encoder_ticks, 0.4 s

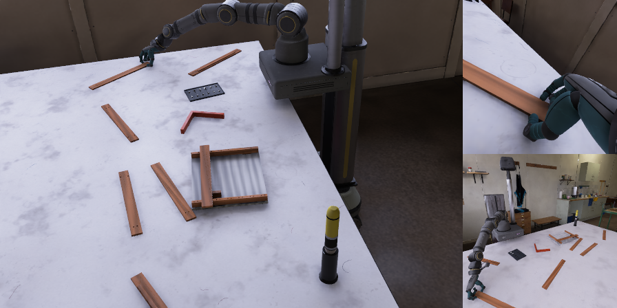R joints 34 82 0 36 24 19 12, 659 -340 759, 39 27 -88, 56 -83 0, 17, tips 14 18 91, 14 58 91, 6 37 53. Torso joints 512. Base. Camera 559 1836 1802, -10 -80 -59, -98 17 -6
2435,2980,2048,2462,2316,2259,2182,17,14,18,91,14,58,91,6,37,53,512,0,0,2048

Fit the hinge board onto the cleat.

2454,2948,2076,2525,2319,2231,2147,2,15,29,87,16,45,86,6,38,53,512,0,0,2048
